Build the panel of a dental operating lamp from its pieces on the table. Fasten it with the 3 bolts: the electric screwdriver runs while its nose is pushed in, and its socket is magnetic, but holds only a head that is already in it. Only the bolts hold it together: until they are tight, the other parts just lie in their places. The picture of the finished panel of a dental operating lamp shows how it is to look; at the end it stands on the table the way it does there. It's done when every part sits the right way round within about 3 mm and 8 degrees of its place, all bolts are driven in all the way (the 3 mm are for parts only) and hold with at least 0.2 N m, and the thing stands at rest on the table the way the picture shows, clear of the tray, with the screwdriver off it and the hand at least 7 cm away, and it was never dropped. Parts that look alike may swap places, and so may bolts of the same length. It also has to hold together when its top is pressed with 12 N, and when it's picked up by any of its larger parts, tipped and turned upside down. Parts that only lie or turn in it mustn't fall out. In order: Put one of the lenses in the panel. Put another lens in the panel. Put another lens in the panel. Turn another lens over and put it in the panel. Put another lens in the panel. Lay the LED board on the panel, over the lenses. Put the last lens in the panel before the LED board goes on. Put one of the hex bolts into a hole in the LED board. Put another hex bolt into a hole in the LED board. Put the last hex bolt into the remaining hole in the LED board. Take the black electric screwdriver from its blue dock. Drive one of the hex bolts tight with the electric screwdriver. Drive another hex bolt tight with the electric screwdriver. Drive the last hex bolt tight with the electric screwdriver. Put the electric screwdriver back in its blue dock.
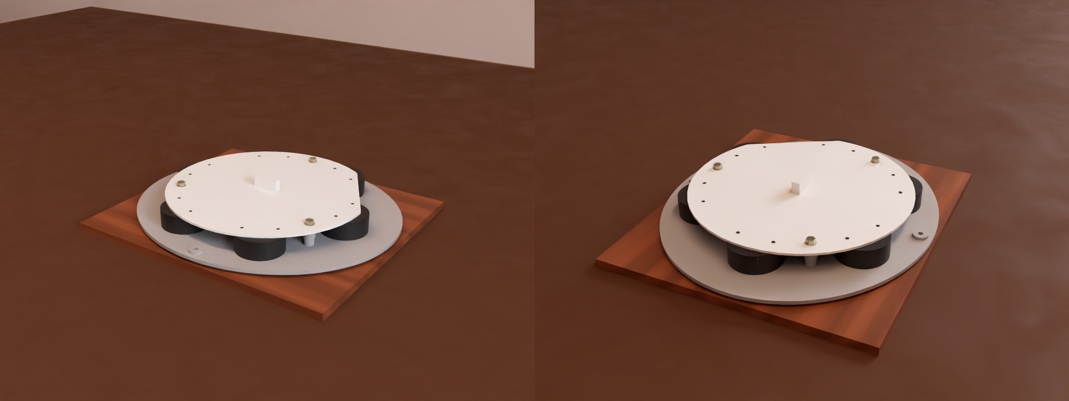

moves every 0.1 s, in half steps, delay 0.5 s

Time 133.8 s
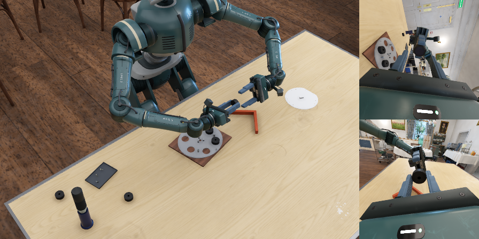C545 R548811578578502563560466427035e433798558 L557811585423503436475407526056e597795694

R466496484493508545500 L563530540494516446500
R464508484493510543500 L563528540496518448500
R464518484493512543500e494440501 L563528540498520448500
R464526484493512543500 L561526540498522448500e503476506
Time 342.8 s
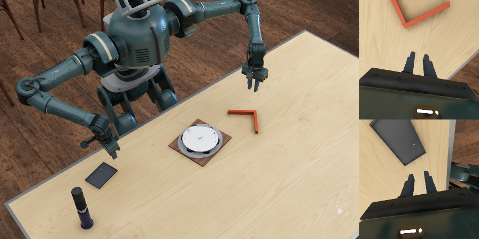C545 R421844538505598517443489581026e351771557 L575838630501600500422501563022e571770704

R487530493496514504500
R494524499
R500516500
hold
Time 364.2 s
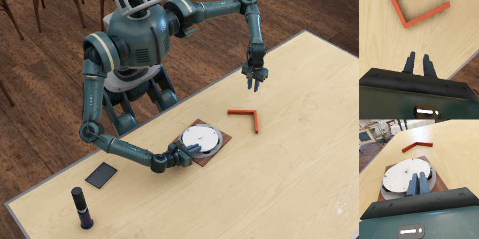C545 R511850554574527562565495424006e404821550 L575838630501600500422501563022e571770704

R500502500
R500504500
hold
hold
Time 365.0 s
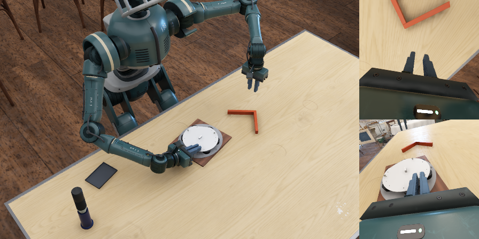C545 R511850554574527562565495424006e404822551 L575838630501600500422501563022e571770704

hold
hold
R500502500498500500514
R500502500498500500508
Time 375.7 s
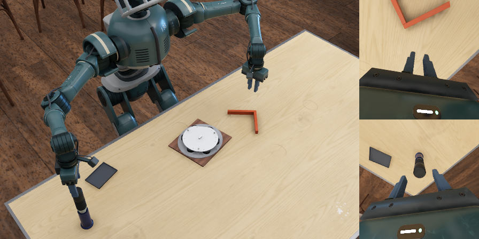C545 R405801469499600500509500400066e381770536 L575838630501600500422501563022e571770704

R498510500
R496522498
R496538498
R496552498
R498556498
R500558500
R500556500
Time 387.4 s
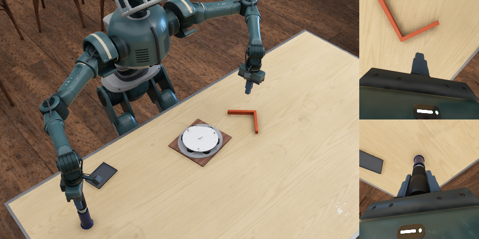C545 R404824468498600500509500400037e377778538 L567839623490599489423499563000e571771703

L438500446471502525500
L438500448471502527500
L438500448471502525500
L436498447471502525500
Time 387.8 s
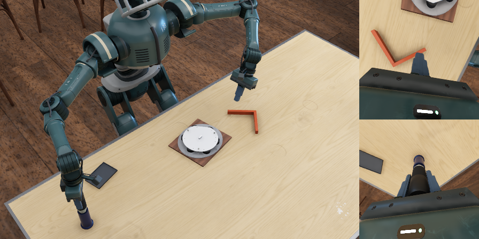C545 R404824468498600500509500400037e377778538 L555839613473592472425498566000e572775702

L438498448471504525500
L441500452471502525500
L447502455474502523500
L458510464480502516500
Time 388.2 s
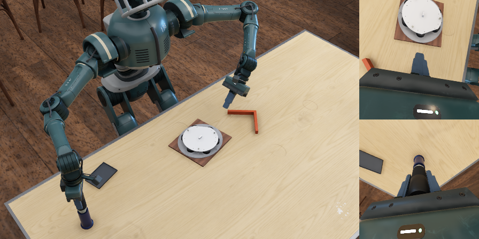C545 R404824468498600500509500400037e378778538 L541839601455577454427498568000e572779699

L469522475483500512500
L482530486491500507500
L493536495496500504500
L500532500
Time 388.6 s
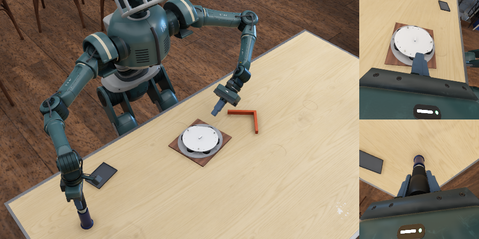C545 R404824468498600500509500400037e377778538 L526839589440552440429499570000e571789693

L500520502
L500512500
hold
L500502500
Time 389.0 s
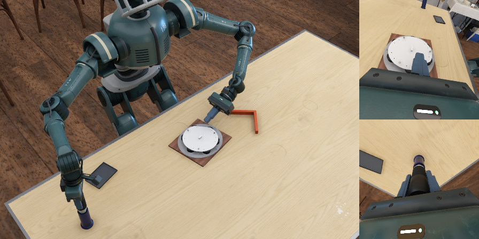C545 R404824468498600500509500400037e378778538 L519843583435539435429500571000e568800689

hold
hold
hold
hold
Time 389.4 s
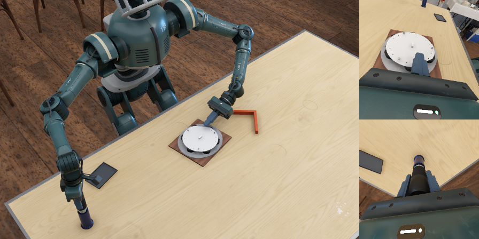C545 R404824468498600500509500400037e378778538 L519848583435538434429500571000e567803689

hold
L500502500
L500508500
L500512500
L498514500500498500500
L500512500
L500508500
L500508500
L500510500
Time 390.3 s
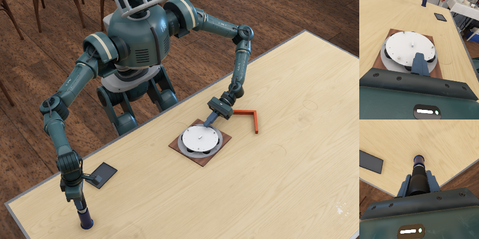C545 R404824468498600500509500400037e377778538 L519849583435538435429500571000e567804689

hold
hold
hold
hold
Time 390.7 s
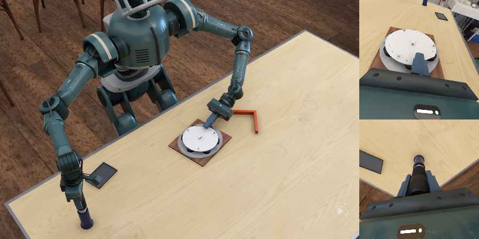C545 R404824468498600500509500400037e378778538 L518851583435538434429500570000e566805689

hold
hold
hold
R502496500
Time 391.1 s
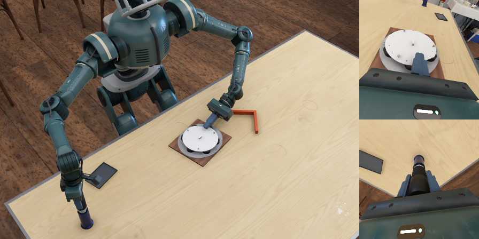C545 R404824468499600499509500400037e377778538 L518851582435537434429500570000e566805689

R502490500
R502474500
R500458500
R498446500
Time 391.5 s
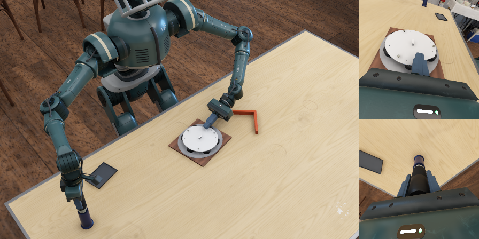C545 R404824468499600499509500400037e377778538 L518851582435537434429500570000e566805689

R500438500
R500434500
R500434500
R504438504
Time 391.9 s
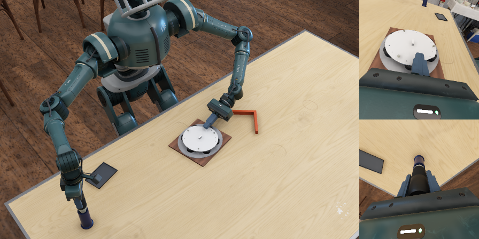C545 R404822468499600500509500400037e378778538 L518851582435537434429500570000e566805689

R511442509
R520452522
R534466539
R546480553e475496511
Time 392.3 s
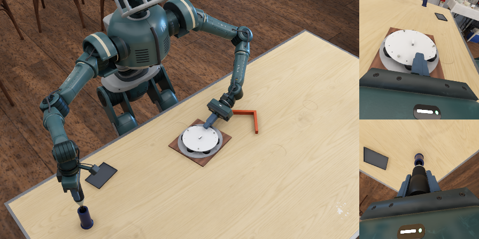C545 R404809468499600500509500400037e379773537 L518851582435537434429500570000e566805689

R557488566
R564496574
R567500577
R567500577e490500505
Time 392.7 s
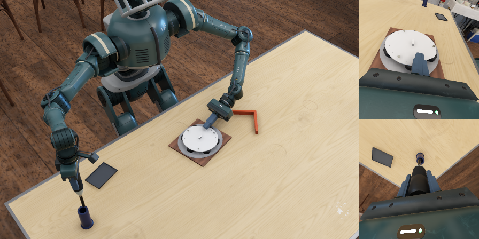C545 R406797471499600500509500400037e381770536 L518851582435537434429500570000e566805689

R567502577e494490503
R567504579
R569502579502500498500
R568502575e517494492
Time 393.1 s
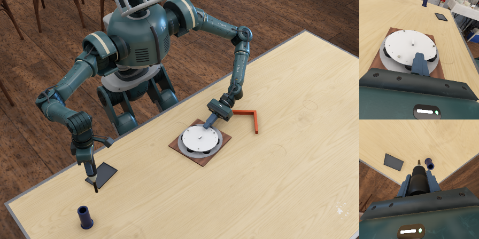C545 R418794485499600499509499400037e376770538 L518851582435537434429500570000e566805689

R566502575e521486490 Le508502499
R567502577
R566498575e537486486
R570496575e543474485 Le504500500
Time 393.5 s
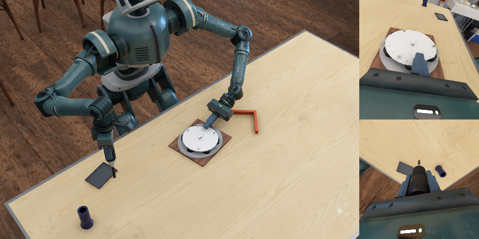C545 R432795502499600499509499400037e374770539 L518851582435537434429500570000e565804688

R569500577e547470487
R566500575
R566498575
R567500577e569486489
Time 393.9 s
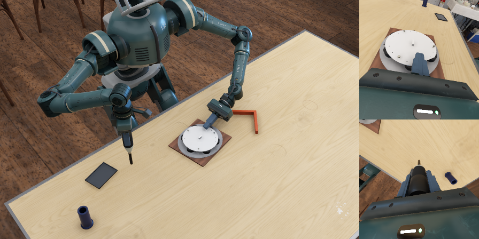C545 R447796518499600499509499400037e379769537 L518851582435537434429500570000e566805688

R566500575
R566498575
R567500577
R567500579
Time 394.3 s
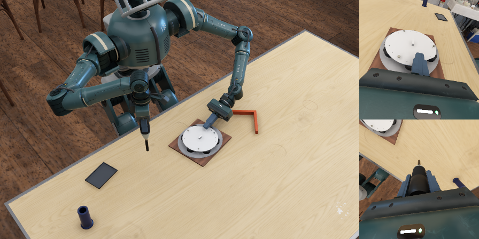C545 R461795535499600499509499400037e390763533 L518851582435537434429500570000e566805688

R569498577
R566498575
R564502572
R555512562
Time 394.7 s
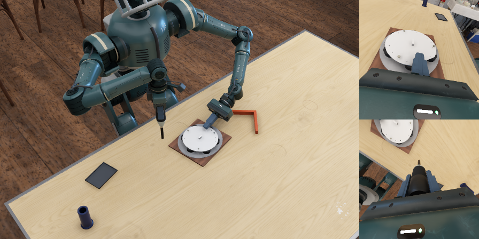C545 R476796551500600499509500400037e406761531 L518851582435537434429500570000e566805688

R543524548e552500519
R527534531
R514540515
R504538504
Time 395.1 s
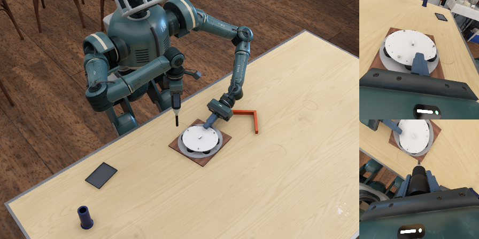C545 R490796568499600500509500400037e426758534 L518851582435537434429500570000e566805688

R502526500
R500514500
hold
hold
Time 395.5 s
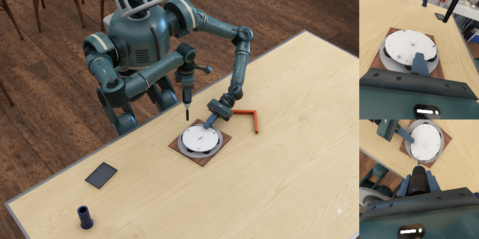C545 R499800579500600499509500400037e438759538 L518851582435537434429500570000e566805688

hold
hold
hold
hold
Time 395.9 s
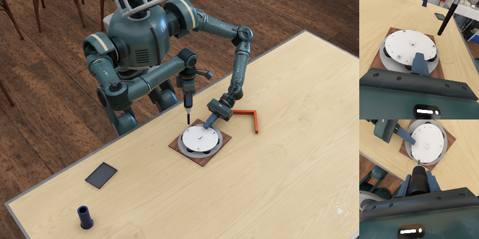C545 R500808580500600500509500400037e439762537 L518851582435537434429500570000e566805688

hold
hold
hold
hold
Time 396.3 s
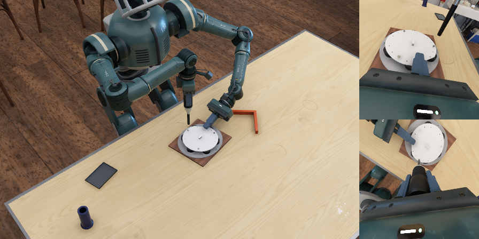C545 R500808580500600500509500400037e439762537 L518851582435537434429500570000e566805688

hold
hold
R500506500
R498516500
R498526502
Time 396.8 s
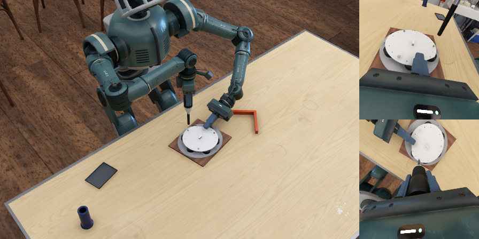C545 R500808580500600500509500400037e439762537 L518851582435537434429500570000e566805688

R498532502
R500530500
R500522498
R500512500
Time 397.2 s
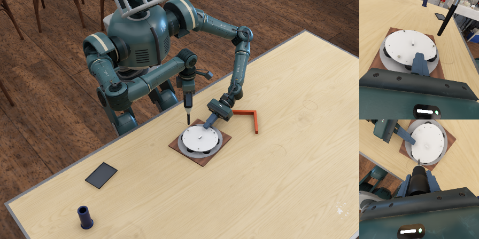C545 R500808580500600500509500400037e439762537 L518851582435537434429500570000e566805688

R502508500
R502504500
R502504498
R502506498
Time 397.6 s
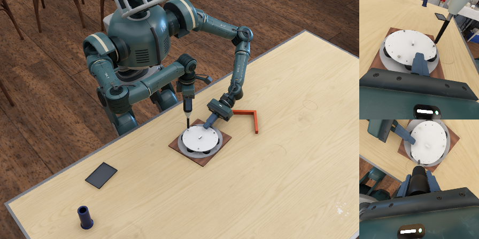C545 R500814581500600500509500400037e439766537 L518851582435537434429500570000e566805688

R502508500
R502510500
R502512500
R502514500
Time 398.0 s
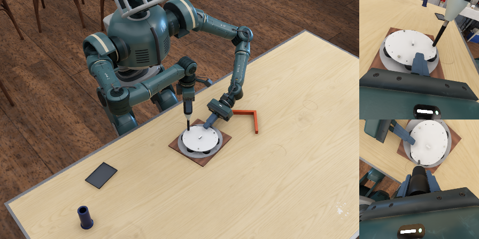C545 R500817580500600500509500400037e439767537 L518851582435537434429500570000e566805688

R502516500
R502516500
R502518500
R502520500
